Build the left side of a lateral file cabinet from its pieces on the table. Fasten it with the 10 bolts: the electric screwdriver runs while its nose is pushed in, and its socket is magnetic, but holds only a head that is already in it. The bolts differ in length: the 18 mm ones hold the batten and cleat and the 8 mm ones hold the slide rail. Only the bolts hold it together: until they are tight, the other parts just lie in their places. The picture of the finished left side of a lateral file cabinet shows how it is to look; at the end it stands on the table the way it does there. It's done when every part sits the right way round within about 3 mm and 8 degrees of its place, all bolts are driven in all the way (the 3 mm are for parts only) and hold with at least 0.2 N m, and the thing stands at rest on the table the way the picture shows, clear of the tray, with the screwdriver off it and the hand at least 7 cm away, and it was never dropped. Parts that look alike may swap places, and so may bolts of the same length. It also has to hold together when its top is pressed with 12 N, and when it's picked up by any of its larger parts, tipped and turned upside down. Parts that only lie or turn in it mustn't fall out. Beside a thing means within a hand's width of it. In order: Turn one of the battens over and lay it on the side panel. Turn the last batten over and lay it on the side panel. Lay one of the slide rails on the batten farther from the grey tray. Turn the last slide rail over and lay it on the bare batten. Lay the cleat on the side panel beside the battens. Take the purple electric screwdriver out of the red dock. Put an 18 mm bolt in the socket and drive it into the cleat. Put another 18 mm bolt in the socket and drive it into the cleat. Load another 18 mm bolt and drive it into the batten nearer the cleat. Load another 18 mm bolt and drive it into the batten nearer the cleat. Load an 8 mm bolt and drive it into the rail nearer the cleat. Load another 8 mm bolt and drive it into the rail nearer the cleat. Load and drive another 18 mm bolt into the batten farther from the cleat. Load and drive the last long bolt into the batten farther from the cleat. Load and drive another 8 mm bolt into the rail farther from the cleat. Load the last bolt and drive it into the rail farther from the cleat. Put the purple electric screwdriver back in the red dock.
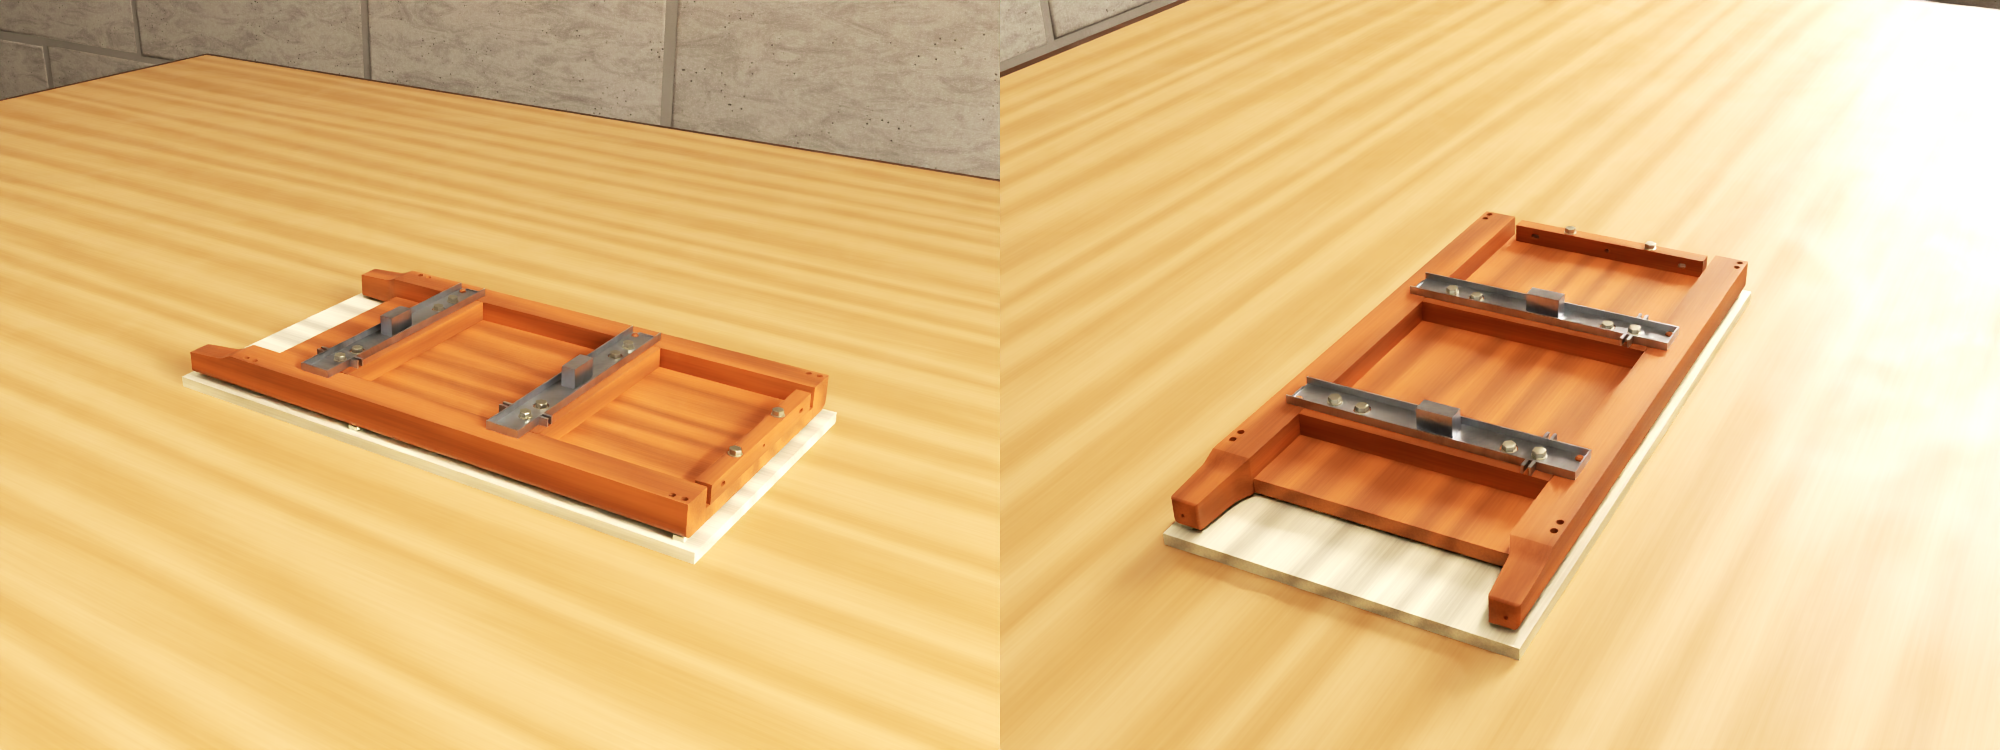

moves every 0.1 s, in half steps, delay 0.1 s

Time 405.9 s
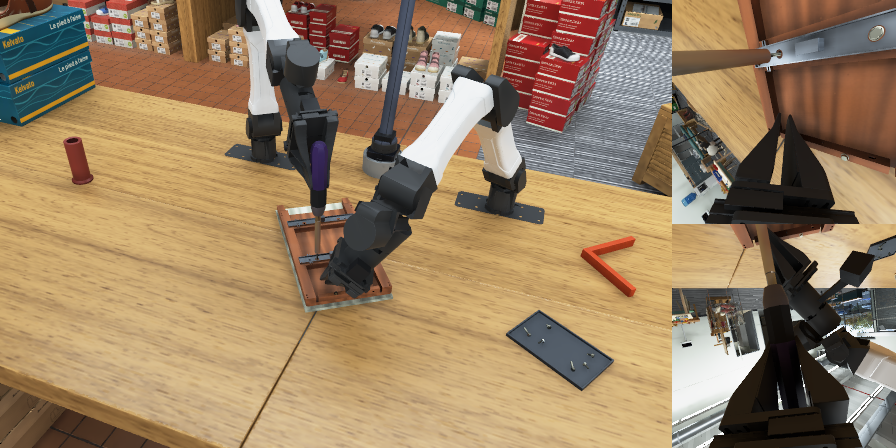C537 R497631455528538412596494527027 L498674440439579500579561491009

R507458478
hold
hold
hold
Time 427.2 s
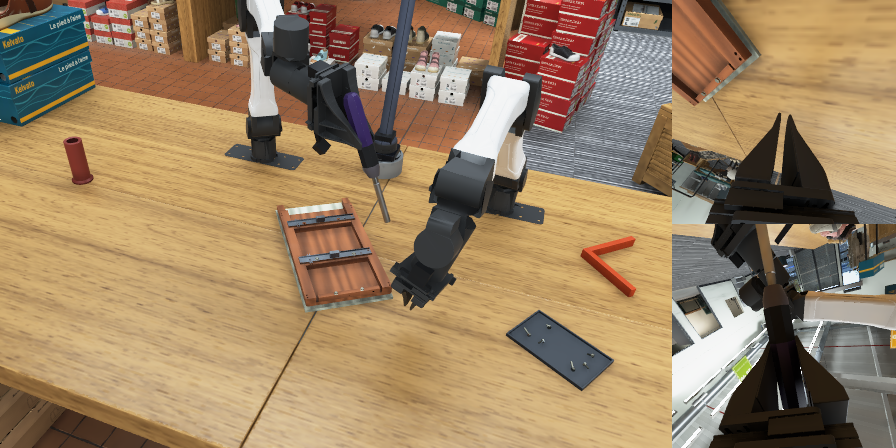C537 R517603449573504432567482572027 L538672420466594490582524448009

R523406534454452489500 L615514476497534473500
R515418537455454493500 L616510480499536473500
R508434535459462498500 L615504484499538475500
R504450530466470499500 L614498487502538476500
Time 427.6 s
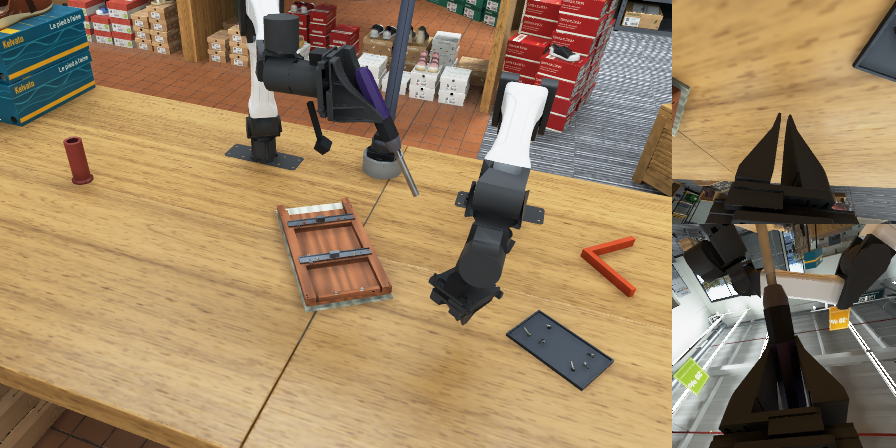C537 R522594454591489460539494592027 L561674415482598492570508429009

R502466523475478501500 L610494488505538477500
R503480514485486499500 L603492491507536478500
R503488508491494499500 L585502493509530484500
R501492504494498500500 L563516497509522488500
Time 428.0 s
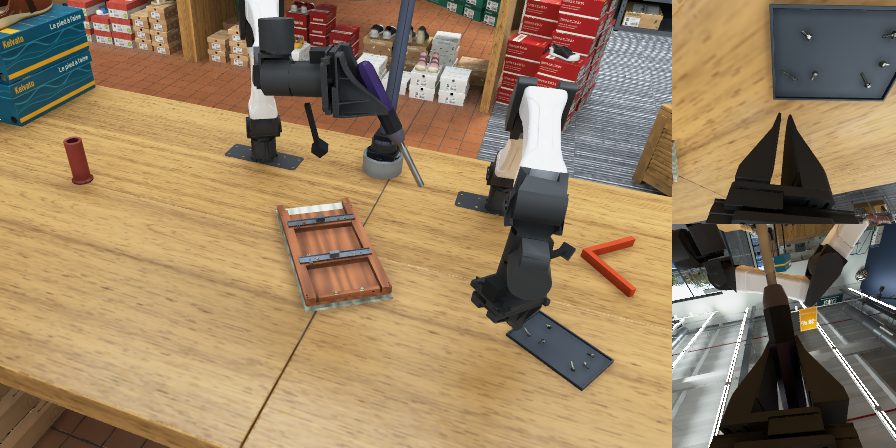C537 R524595459597488478523501597027 L582673412496600497550500413009

R500494500496498499500 L537528497506512494500
R500496500497498499500 L517532500
R499490498 L506526500501502497500
hold
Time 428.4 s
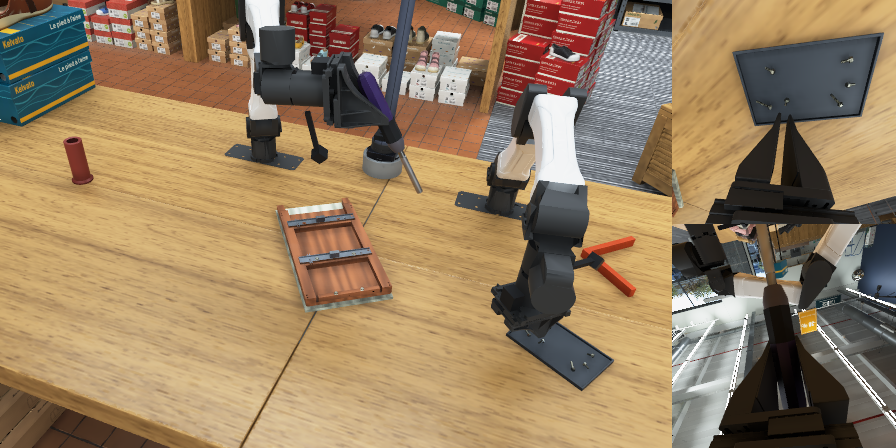C537 R525599459598491480520496598027 L591677411500600501541501409009

hold
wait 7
L504508501
L507512502
L505518502
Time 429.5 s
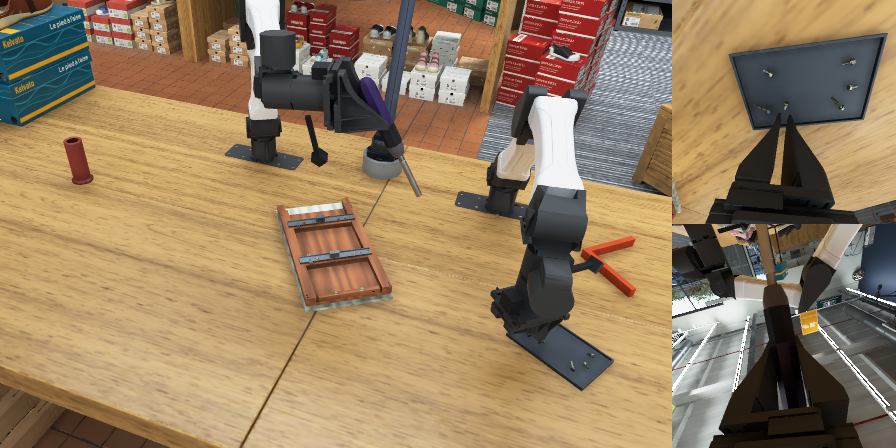C537 R525600458598492480520495598027 L591678411501600501541500409009

L505524502
L506522500
L506518500
L504514501
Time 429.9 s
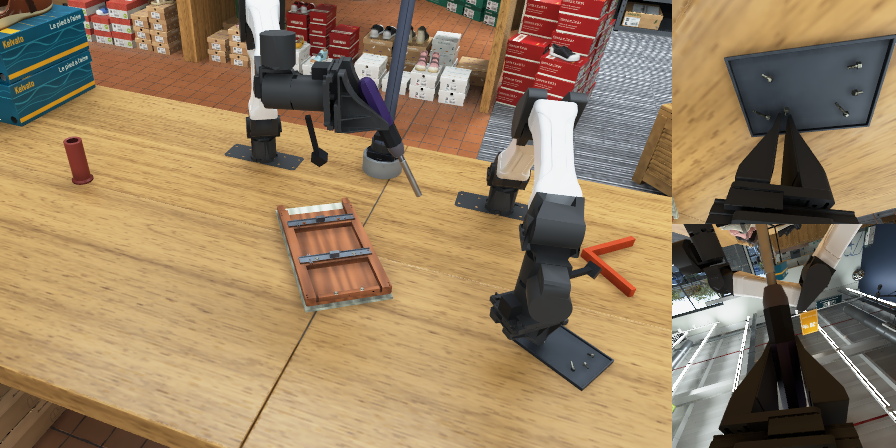C537 R525600458598492480520495598027 L591681411501600501540500409009

hold
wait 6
L504510501502500499491
hold
hold
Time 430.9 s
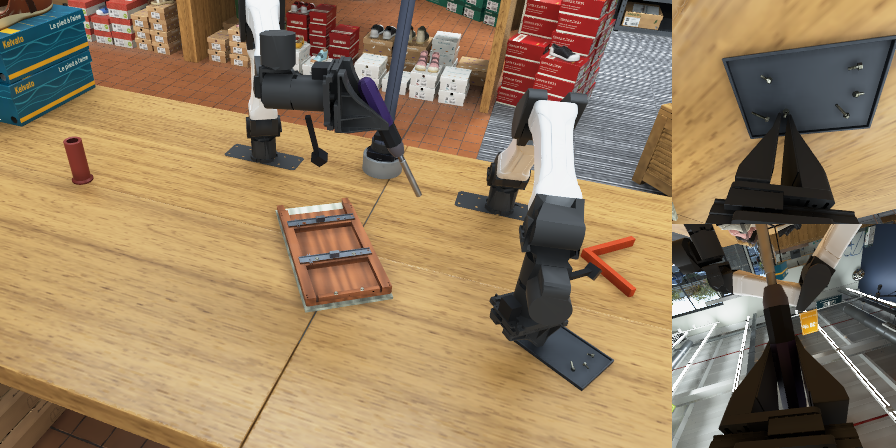C537 R525600458598492480520495598027 L591682411501600501540501409007

hold
hold
hold
hold
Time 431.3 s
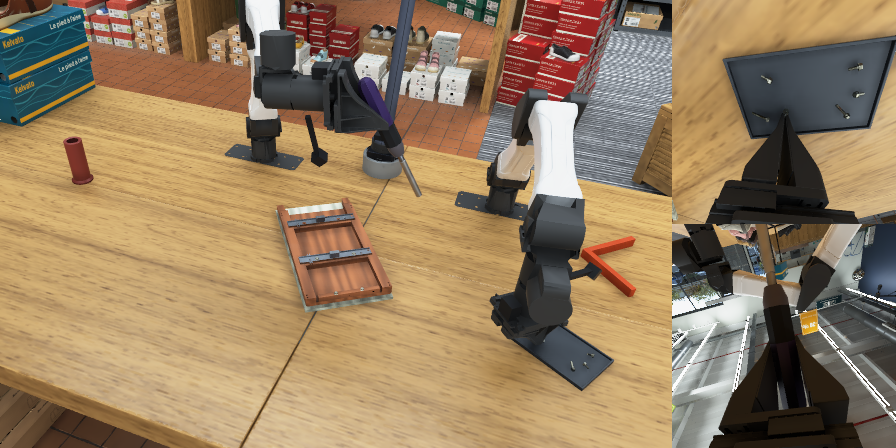C537 R525600458598492480520495598027 L591682411501600501540501409001

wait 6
L504506499
L502484499
L497464503501496502500
L480460522501470510500
L459468546505444520500
L446478557509428526500
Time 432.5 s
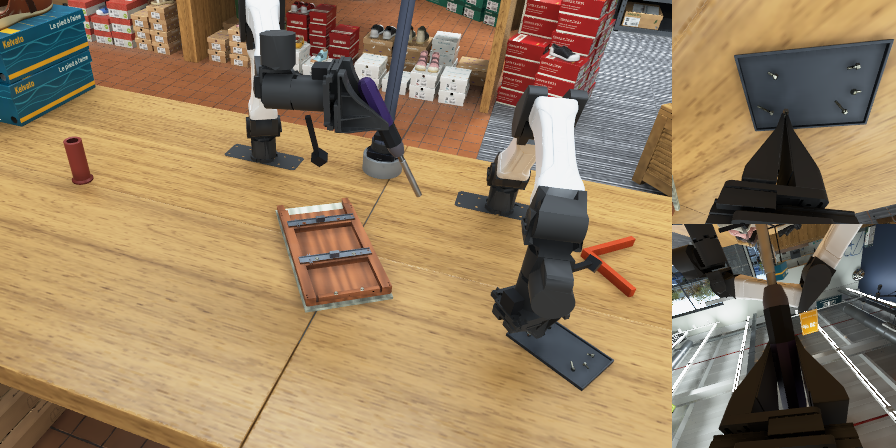C537 R525600458598492480520495598027 L590677413498600503547503412001

L441486561515424529500
L433486562521424529500
L430482561525426527500
L431476557527426527500
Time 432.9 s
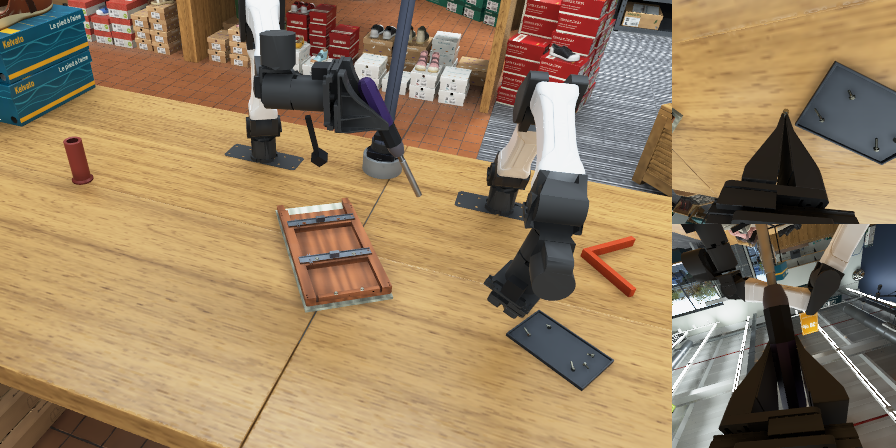C537 R525600458598492480520495598027 L578674425478597507582522447001

L434472553530426525500
R499470503 L435470549535428526500
L437468544538428524500
L440464541542432523500
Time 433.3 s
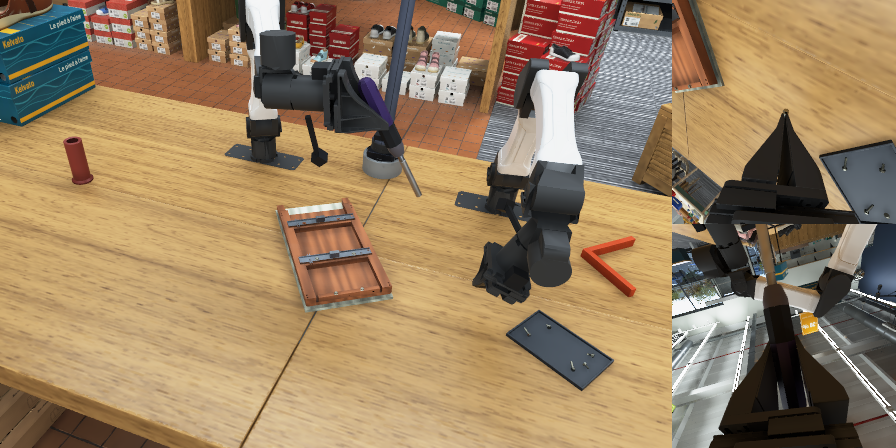C537 R525600458598492480520495598027 L565670436457590510590544499001

L446458539547434524500
L449456535551438524500
L456454531553440524500
L461454529556442520500
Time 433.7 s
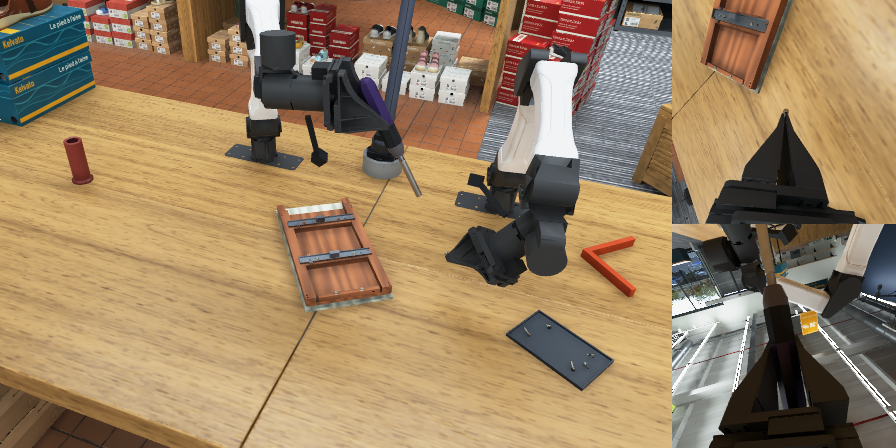C537 R525600458598492480520495598027 L553662444438577514571547553001

L465452527559446521500
L472454523561448521500
L476458521561454521500
L483464517555462518500
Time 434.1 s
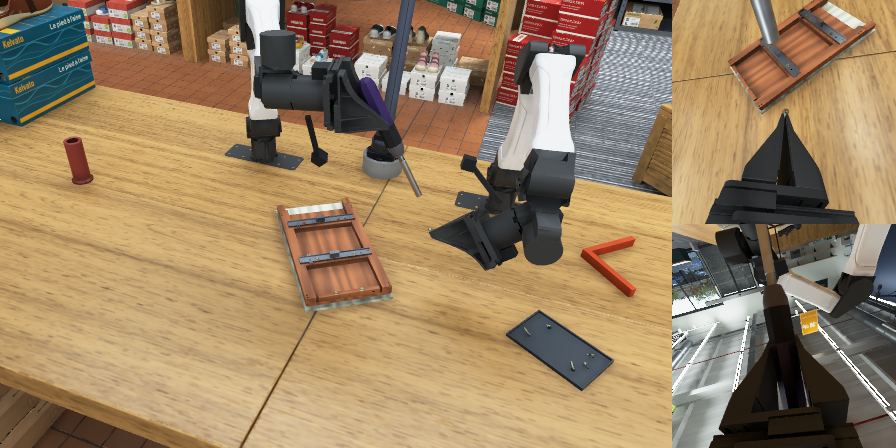C537 R525600458598492480520495598027 L546654450423561516537524589001

L487468511548470515500
L486466509531480510500
L485464505517488505500
L483464506
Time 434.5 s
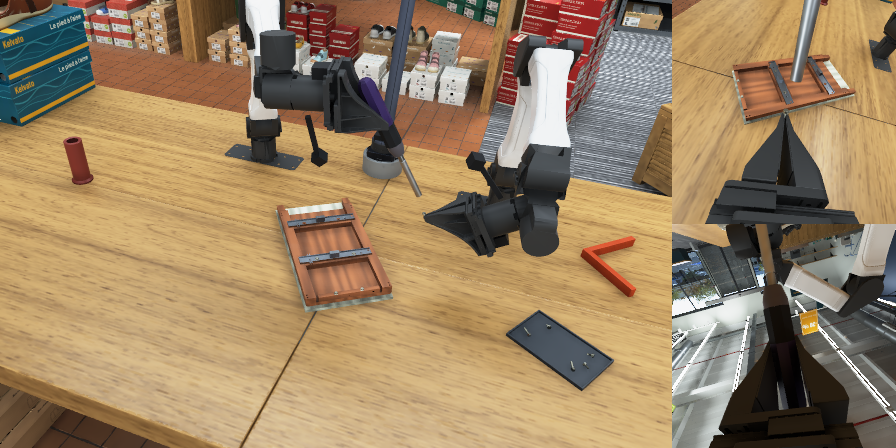C537 R525600458598492480520495598027 L543647452414548516516496599001

L485470505501500502500
L492478501
hold
hold
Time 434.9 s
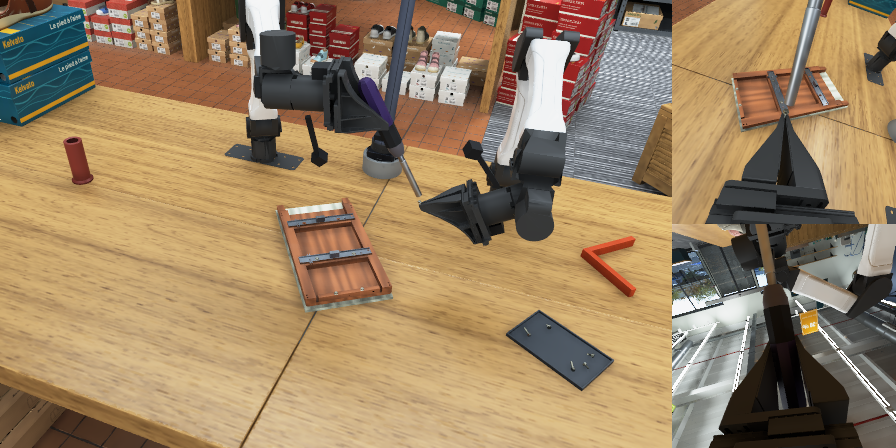C537 R525600458598492480520495598027 L541642453413547516514493599001

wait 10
L498488501
L500484500
L500484500
L501486502
